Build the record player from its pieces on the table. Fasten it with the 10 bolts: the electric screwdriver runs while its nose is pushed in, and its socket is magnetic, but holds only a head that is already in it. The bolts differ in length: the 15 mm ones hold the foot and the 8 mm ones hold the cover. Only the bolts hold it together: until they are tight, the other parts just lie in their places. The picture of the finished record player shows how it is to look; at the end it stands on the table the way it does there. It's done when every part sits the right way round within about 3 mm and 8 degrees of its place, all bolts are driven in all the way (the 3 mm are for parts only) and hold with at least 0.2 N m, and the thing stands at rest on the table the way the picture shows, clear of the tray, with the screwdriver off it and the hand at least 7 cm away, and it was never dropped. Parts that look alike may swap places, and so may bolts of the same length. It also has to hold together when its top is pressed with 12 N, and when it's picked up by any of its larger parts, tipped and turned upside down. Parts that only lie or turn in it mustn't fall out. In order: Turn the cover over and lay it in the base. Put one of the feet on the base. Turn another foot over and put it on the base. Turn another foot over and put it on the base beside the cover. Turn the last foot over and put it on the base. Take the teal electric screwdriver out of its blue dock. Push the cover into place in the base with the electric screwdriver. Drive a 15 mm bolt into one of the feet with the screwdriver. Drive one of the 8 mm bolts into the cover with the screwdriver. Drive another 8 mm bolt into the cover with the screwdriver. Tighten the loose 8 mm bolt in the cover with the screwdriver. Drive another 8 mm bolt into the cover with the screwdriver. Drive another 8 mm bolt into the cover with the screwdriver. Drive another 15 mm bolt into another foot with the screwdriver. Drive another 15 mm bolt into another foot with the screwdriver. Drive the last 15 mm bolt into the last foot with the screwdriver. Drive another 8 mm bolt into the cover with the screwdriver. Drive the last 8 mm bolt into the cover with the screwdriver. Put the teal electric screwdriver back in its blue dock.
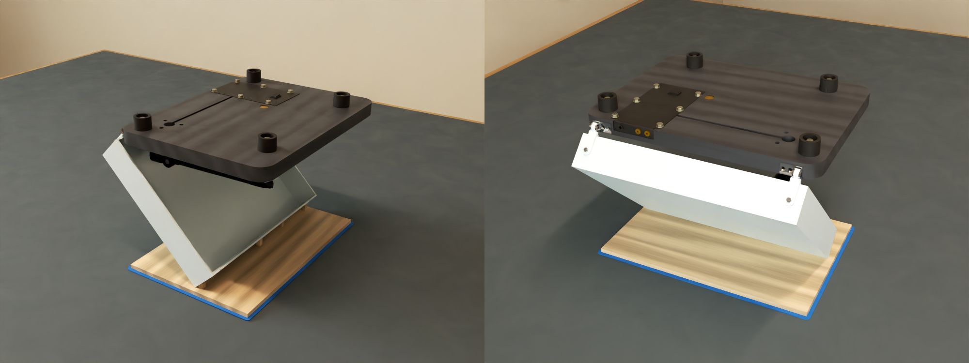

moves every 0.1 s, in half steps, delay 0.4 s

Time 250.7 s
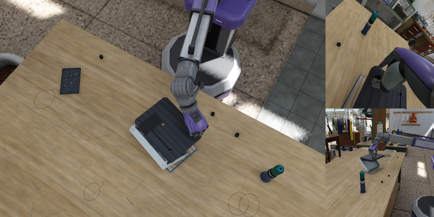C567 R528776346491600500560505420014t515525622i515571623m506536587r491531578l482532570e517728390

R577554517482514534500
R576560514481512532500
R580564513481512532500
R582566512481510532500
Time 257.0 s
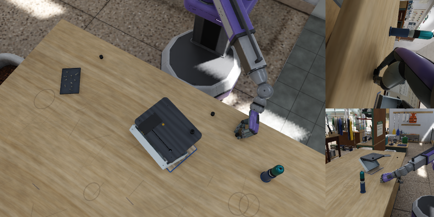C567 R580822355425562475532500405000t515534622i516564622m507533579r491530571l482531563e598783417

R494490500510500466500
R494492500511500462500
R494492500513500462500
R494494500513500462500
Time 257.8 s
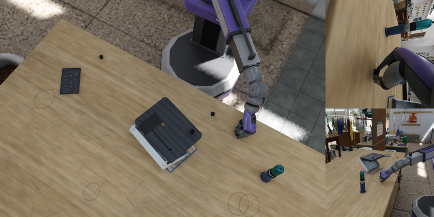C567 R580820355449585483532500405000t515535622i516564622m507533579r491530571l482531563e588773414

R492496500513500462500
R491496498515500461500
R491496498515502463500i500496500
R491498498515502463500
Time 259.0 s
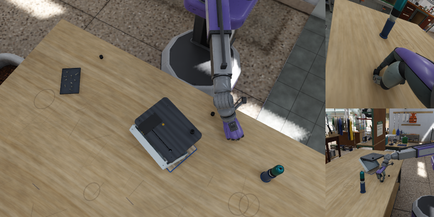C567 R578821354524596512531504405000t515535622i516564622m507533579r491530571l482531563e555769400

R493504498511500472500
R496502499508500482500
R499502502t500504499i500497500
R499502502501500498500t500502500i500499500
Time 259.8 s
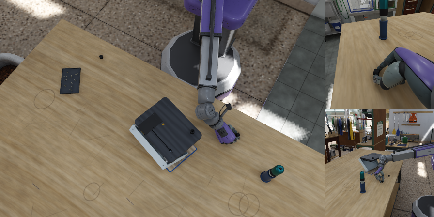C567 R578822354556579525532507405000t515535622i515564622m507533579r491530571l482531563e540778392

Rt500498500i500502500r500500499
Rt500493500i500505500m500500501r500500501l500500501
Rt500492500i500505500m500501503r500501503l500500502
Ri500503500m500502505r500500504
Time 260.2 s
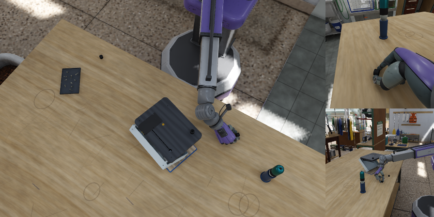C567 R578822354557579525532507406001t515533622i515566623m507533579r491530571l482531563e540778392

Rm500502505r500501505l500501506
R500496502499500504500
R501496504494500510500m500501503
R503494505490500519500
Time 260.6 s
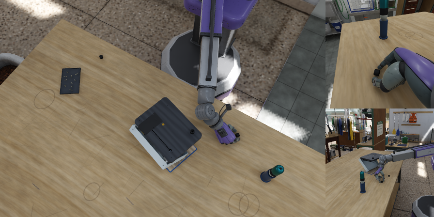C567 R578822354556579525532507406011t515526622i515570623m507534581r491530573l482531565e540778392

R503494505486500526500
R505494505484498533500m500501501
R507494504482498536500l500500501
R508492506482498534500
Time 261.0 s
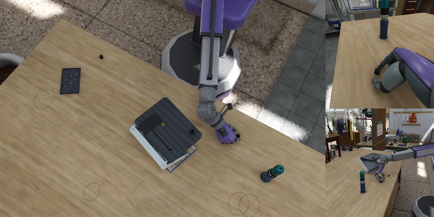C567 R578822354553582523532506405013t515525622i515571623m507536585r491531578l482532570e541777392

R508494506482500534500
R506494507484500533500
R507494504484500535500
R507496504487500536500
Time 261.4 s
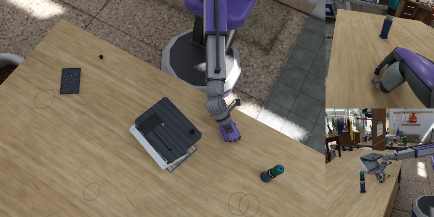C567 R578822354533593514532503405014t515525622i515571623m507537587r491531578l482532570e549772397

R507498504487500536500
R507498504489498536500
R507498504489498536500
R507500504487500536500
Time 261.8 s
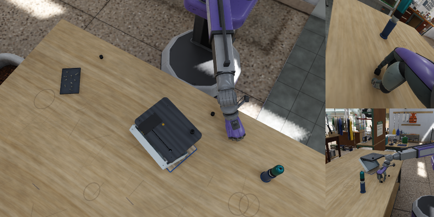C567 R579821354510599503532500405014t515525622i515571623m507537587r491531578l482532570e559769403

R507500504487500536500
R507500504487500536500
R505500505488500534500
R507502504487500536500
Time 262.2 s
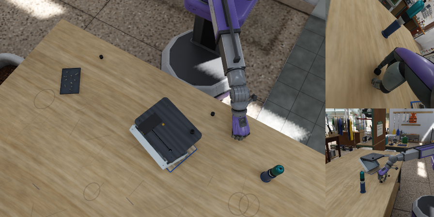C567 R579821355485599495532500405014t515525622i515571623m507537587r491531578l482532570e570768407

R507502504487500536500
R507504504487500536500
R507502504489500536500
R507504504489500536500
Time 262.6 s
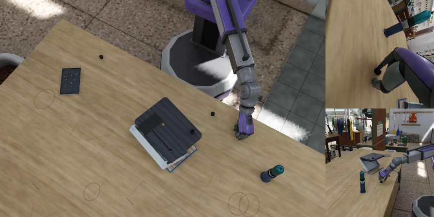C567 R580821355462591487532500405014t515525622i515571623m507537587r491531578l482532570e580770411

R503504503487500536500
R503504503488500532500
R503502503491500523500
R503500503495500514500
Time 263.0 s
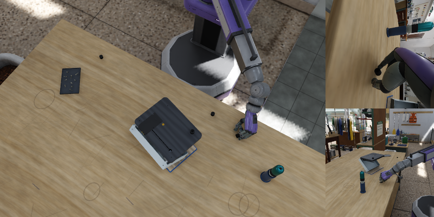C567 R581821355440578480532500405014t515525622i515571623m507537587r491531578l482532570e590775414

hold
hold
R498498500
hold
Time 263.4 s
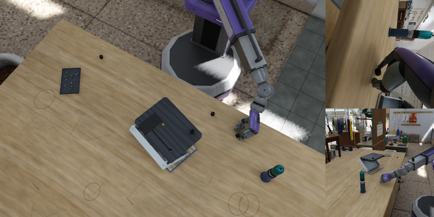C567 R581822355427563475532500405014t515525622i515571623m507537587r491531578l482532570e598782417

hold
hold
hold
hold
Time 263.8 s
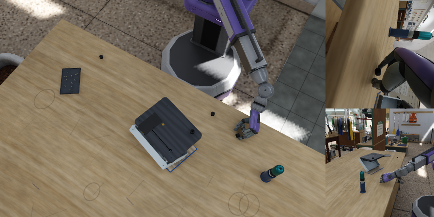C567 R581822355426562474532500405014t515525622i515571623m507537587r491531578l482532570e598783417

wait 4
R502498500
R505500495i500501500
R505500495t500503500i500498500
Rt500507500i500494500
Rt500510500i501491499
Rt500502500i500497500
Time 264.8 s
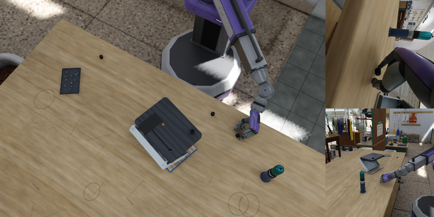C567 R581822355426562474532500405014t515525622i515571623m507537587r491531578l482532570e598783417

Rt500503499i500497500m500499498r500500498l500500499
Rm500498496r500499496l501500497
Rt500503499i500497499m500498496r500499496l501499497
Rt500504499i500496499m500498496r500499496l501499497
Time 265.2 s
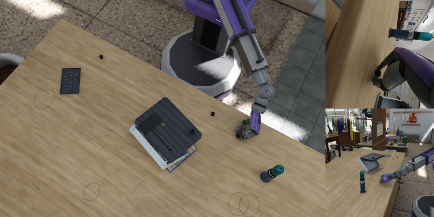C567 R582822354426562474532500405005t515531622i516565623m507537587r491531578l482532570e599783416

Rm500499496r500499496l501500497
hold
Rm500500497r500500497
hold
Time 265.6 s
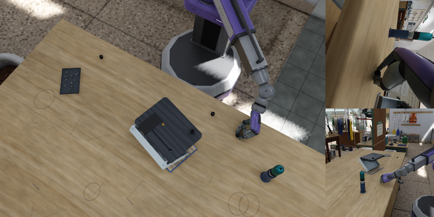C567 R582822354426562474532500405002t515533621i516563622m507535583r492530575l483532567e599783416

Rr500500498
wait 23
Rt501504499
hold
hold
hold
hold
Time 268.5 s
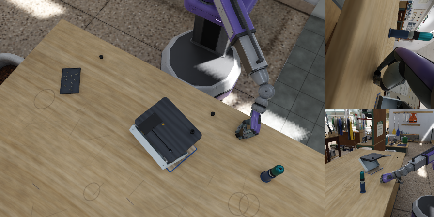C567 R582822354426562474532500405001t515533621i516563622m507534578r492530571l483531564e599783416

hold
hold
hold
hold
hold
Rt500503499
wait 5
R498496500
R498492500
R495486497500502498500t500504499
R490480492499502494500
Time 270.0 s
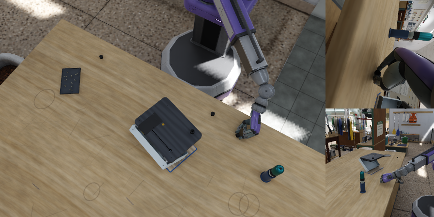C567 R582822354426562474532500405000t515533621i516563622m507534578r492530571l483531564e599783416

R478470487497504488500
R468460481497506482500
R456454474496508476500
R448452466494508470500
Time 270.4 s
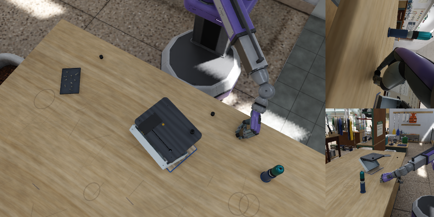C567 R581821354426563475532499405000t515533621i516563622m507534578r492530571l483531564e599782416

R439450462493510467500
R434450459493512465500
R429450458492514463500
R427450459494514462500
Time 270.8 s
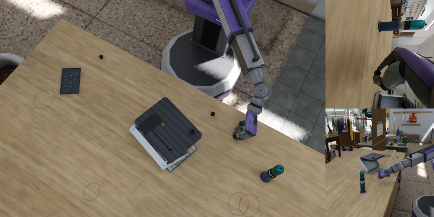C567 R575813349434571477527493404000t515533621i516563622m507534578r492530571l483531564e592774412

R429450458496514462500
R432452460497514464500
R435454463499512463500
R435452465501512463500
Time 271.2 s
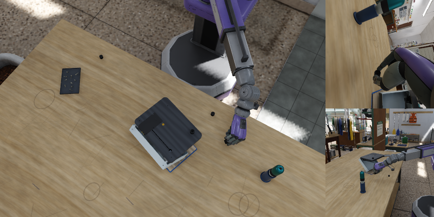C567 R562805341452585478516484403000t515533621i516563622m507534578r492530571l483531564e577764405

R433452466501512463500
R432450468501512463500
R431450472501512463500
R429448475501512463500
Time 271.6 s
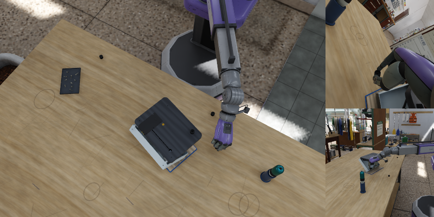C567 R550796333474595481502481402000t515533621i516563622m507534578r492530571l483531564e561754397

R430452477503510462500
R431454481501510463500
R431460482501510463500
R428462485501510463500
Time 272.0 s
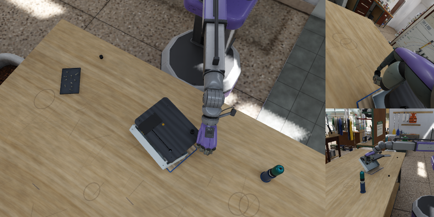C567 R537786327498599483489483402000t515533621i516563622m507534578r492530571l483531564e543744389

R427468488503510462500
R427474490503512462500
R428484492501512463500
R429492496501510465500
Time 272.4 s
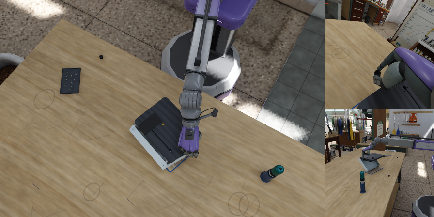C567 R524778322522596484478489403000t515533621i516563622m507534578r492530571l483531564e524737383

R435500498502508468500
R446506499502508475500
R461512500500506484500
R473514501499504490500
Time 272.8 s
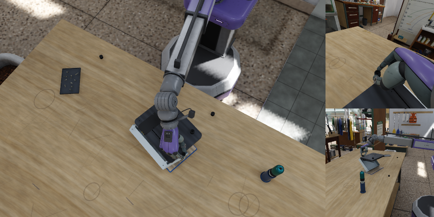C567 R511774320545588482469497405000t515533621i516563622m507534578r492530571l483531564e504735380

R486514502500502494500
R497510503
R500506502
hold
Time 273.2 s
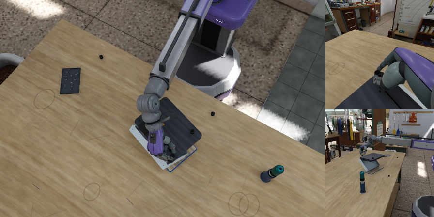C567 R501776319558580481464503407000t515533621i516563622m507534578r492530571l483531564e490738379

hold
hold
hold
hold
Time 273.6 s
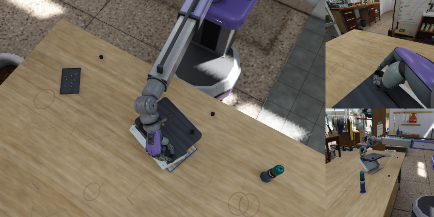C567 R500778319559578481464505407000t515533621i516563622m507534578r492530571l483531564e488741379

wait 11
R499500502
R500502502
R500504502
R500504502
hold
hold
R501498504t500503499i500498500
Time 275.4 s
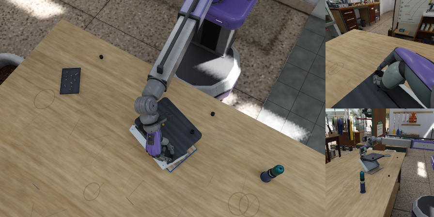C567 R500779319559579481464504407000t515533621i516563622m507534578r492530571l483531564e488742379

Rt500501500i500499500r500500499
Rt500499500i500499500r500500501
R499498502i500500499r499500500
Rt500499500i500501500r500500499
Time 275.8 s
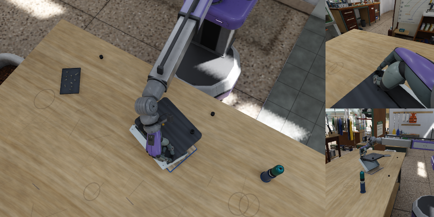C567 R501779319559579481464504407000t515533621i516563622m507534578r492530571l483531564e488742379

Rt500499500i500502500r500500499
Rt500497500i500504500m500500501r501500500
Rt500493500i500505500m500501503r500501503l499500502
Ri499505500l499500504
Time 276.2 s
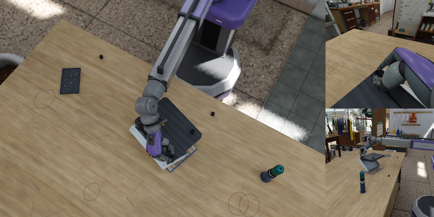C567 R501779319559579481464504407001t515532621i516563622m507534578r492530572l483531564e489742379

Ri499503501m500501503r499501505l499501505
Rm500501503l500501504
Rm500501503l500501503
Rm499501503
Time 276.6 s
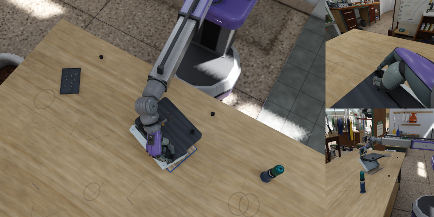C567 R501780319559579481464504407007t515529621i516567622m507534579r492530572l483531564e488743379

Rm499501503r500500501
hold
hold
Rm500500501
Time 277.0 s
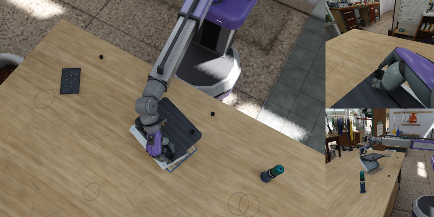C567 R501780319559579481464504407013t515525621i515570623m507536584r491531577l482532570e488743379

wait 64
R499492502
R500486502500500502500
R507480502501500504500
R517476504500498508500
R533474506502496514500
R548476508503494520500
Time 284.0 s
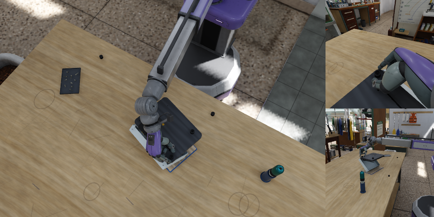C567 R501779319559579481464504407013t515525621i515570623m506537587r491531578l482532570e488742379

R565486510505494528500
R575494512505492534500
R578504513506492538500
R576510514506492540500
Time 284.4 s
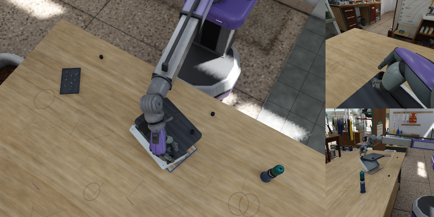C567 R505775319553583483465503406013t515525621i515570623m506537587r491531578l482532570e493738379

R575516518506492540500
R576522522506492540500
R571528525508492539500
R567532528508492539500
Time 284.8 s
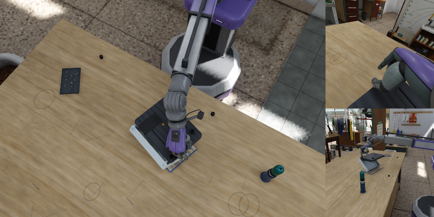C567 R519775321533594488470499405013t515525621i515570623m506537587r491531578l482532570e511733379

R562534532506494540500
R559538538506494540500
R557538545506494540500
R553540554508494539500
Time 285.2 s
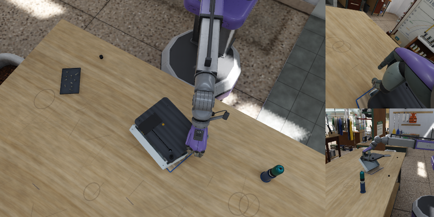C567 R533781325507600494476496403013t515525621i515570623m506537587r491531578l482532570e533735381

R547542564508496539500
R542544574510498539500
R536548584512500538500
R530546591512500538500
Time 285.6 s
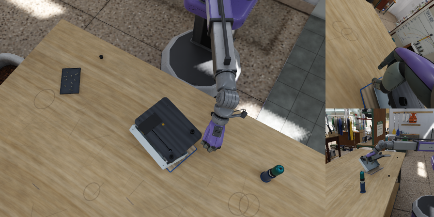C567 R543789333479598498481494402013t515525621i515570623m506537587r491531578l482532570e553741386

R521548598511502536500
R513548600511504536500
R507550599511506534500
R506554597511506534500
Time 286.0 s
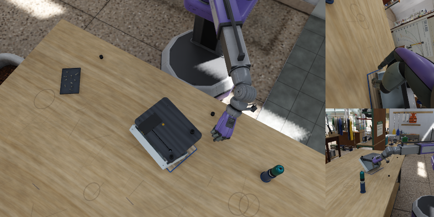C567 R551798348454589504484496401013t515525621i515570623m506537587r491531578l482532570e570751398

R503552586509504529500
R503548567508504523500
R502542547504504517500
R504534530503502512500
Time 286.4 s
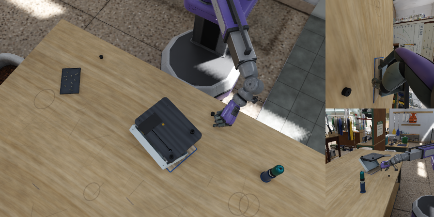C567 R553807368434574511483499402013t515525621i515570623m506537587r491531578l482532570e581764413

R502522514
R501514504
R500506500
hold
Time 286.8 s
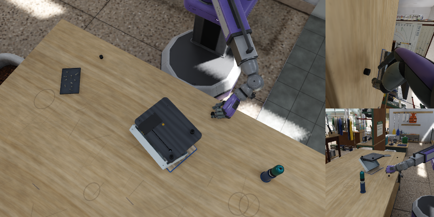C567 R553816380423562515481499402013t515525621i515570623m506537587r491531578l482532570e587776424

hold
hold
hold
hold
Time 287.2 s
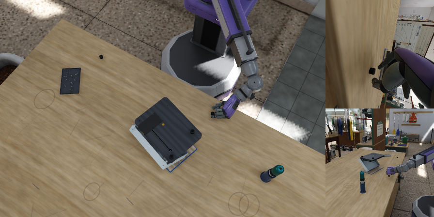C567 R554819381423562515481500402013t515525621i515570623m506537587r491531578l482532570e588780425

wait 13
R500502500
R500506500
R500510500
R500514500
R500514502
R500510502
hold
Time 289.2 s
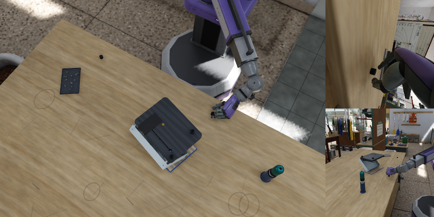C567 R554819381423562515481500402013t515525621i515570623m506537587r491531578l482532570e588780425

hold
Rt500501501i501495500
Rt500504500i501492499
Rt500508500
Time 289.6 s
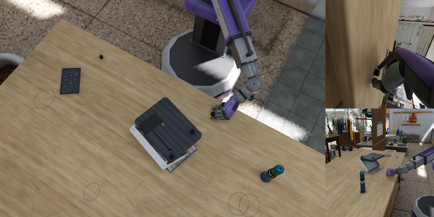C567 R554822381423562515481500402013t515525621i515570623m506537587r491531578l482532570e589782425

Rt500510500
Rt500504500i499500500
Rt500499500i499504501
Rt500501499i500499500m500499498r500500497l501500498
Rt501505498i501496499m501498496r500499496l501499496
